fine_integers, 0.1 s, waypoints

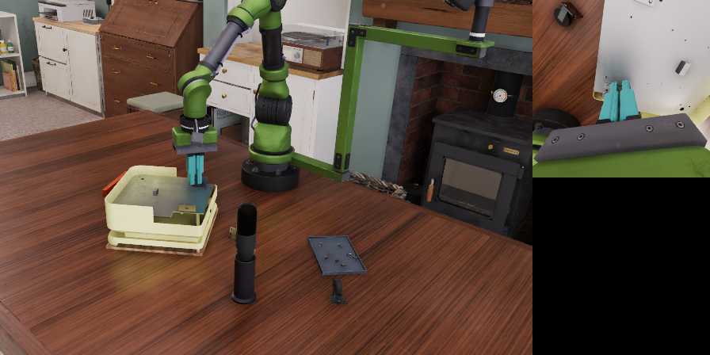R 317 30 872, -2 -4 -100, 89 -46 0, 6. Camera 1057 870 1362, -70 -59 -40, -66 75 5
31744,3003,87178,26699,16166,-559,608

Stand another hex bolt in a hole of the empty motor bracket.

31780,3088,86248,26699,16157,-556,5
